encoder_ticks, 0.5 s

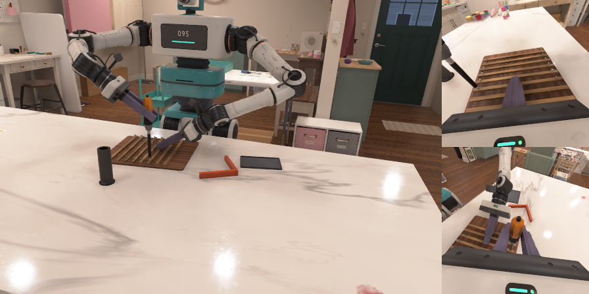R joints 84 23 -93 66 -42 66 -80, 503 41 180, -26 74 -62, 94 33 0, 27. L joints 52 50 -90 106 -72 21 -59, 398 12 31, 13 -84 -53, -99 -16 0, 0. Torso joints 346. Base. Camera 1454 561 495, -89 -26 -37, -30 95 4
3002,2306,991,2802,1572,2802,1141,27,2639,2620,1029,3259,1227,2287,1375,0,346,0,0,2048

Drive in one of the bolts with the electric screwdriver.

3003,2306,991,2802,1573,2803,1141,0,2641,2619,1024,3257,1222,2288,1380,0,346,0,0,2048
